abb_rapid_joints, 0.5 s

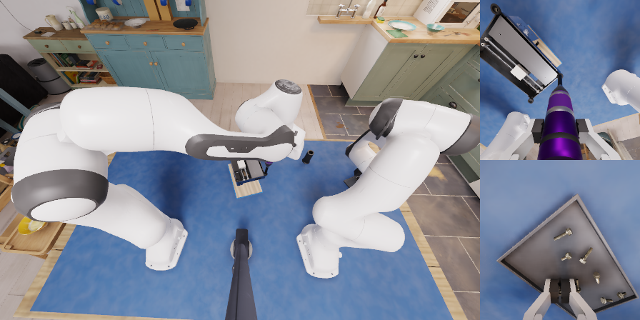R joints -20 27 -17 141 34 15 35, 391 -672 16, 0 0 -100, -97 23 0, 3. L joints 35 -7 27 120 3 66 35, 300 -102 372, 1 0 -100, -42 -91 0, 37. Camera -89 3 901, 55 2 -83, 4 -100 0
T_ROB_R: MoveAbsJ [-20.2,27.4,-17.2,141.4,34.0,14.6,34.9], vmax, fine, tool0;
T_ROB_R: g_MoveTo 2.7;
T_ROB_L: MoveAbsJ [35.1,-7.1,26.5,119.9,2.9,66.4,35.2], vmax, fine, tool0;
T_ROB_L: g_MoveTo 36.8;

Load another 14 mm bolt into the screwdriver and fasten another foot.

T_ROB_R: MoveAbsJ [-18.0,14.6,-19.7,145.6,31.8,29.2,37.2], vmax, fine, tool0;
T_ROB_R: g_MoveTo 6.0;
T_ROB_L: MoveAbsJ [35.0,-6.8,26.5,120.5,3.0,65.6,35.2], vmax, fine, tool0;
T_ROB_L: g_MoveTo 0.0;
